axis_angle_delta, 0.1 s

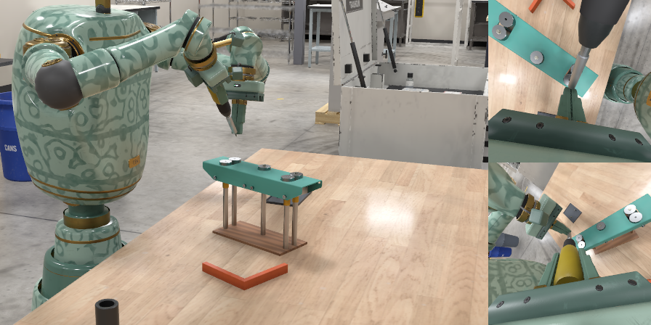R 436 -119 363, -1 71 -71, 77 -44 -45, 34. L 436 13 252, 0 -22 -98, -100 1 0, 1. Base. Camera 1033 -1607 635, -32 91 -26, 94 34 1

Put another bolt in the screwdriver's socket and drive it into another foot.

right position: -0.1 0.0 0.1; rotation: 0.86 0.35 0.37 0.5; gripper: 2.4
left position: 0.0 0.0 0.0; rotation: -0.58 -0.76 0.31 0.2; gripper: 1.5
base: 0.0 0.0 0.0
